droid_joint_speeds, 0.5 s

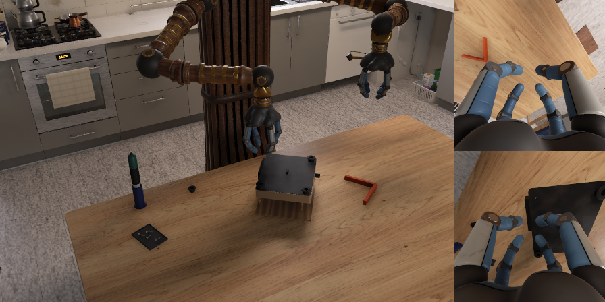R joints 56 72 -99 110 70 -88 56, 621 -249 958, 1 0 -100, 100 0 1, 45, tips 0 -33 179, 32 0 179, 0 32 179, -32 0 178. L joints 60 76 -89 116 77 -96 55, 605 281 1059, 0 0 -100, -100 0 0, 44, tips 0 32 179, 32 0 179, 0 -32 179, -32 0 179. Torso joints 437. Base. Camera 1919 -975 1832, -78 35 -51, 43 90 -4

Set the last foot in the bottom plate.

[0.49, 0.04, -0.09, 0.17, 0.00, 0.04, -0.31, 0.77, 0.000, 0.000, 0.000, 0.000, 0.000, 0.000, 0.000, 0.000, 0.000, 0.000, 0.000, 0.000, 0.00, 0.00, 0.00, 0.00, 0.00, 0.00, 0.00, 0.77, 0.000, 0.000, 0.000, 0.000, 0.000, 0.000, 0.000, 0.000, 0.000, 0.000, 0.000, 0.000, 0.002, 0.000, 0.000, 0.000]
